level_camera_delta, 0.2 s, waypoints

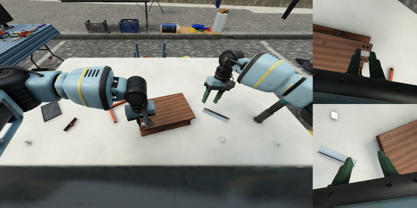R 276 441 372, -13 96 -26, -98 -16 -10, 56. L -63 460 255, 0 100 1, -97 0 -25, 19. Base. Camera 604, 0 78 62, 100 0 0

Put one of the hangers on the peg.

R540522520517486494500 L497509501500500500490
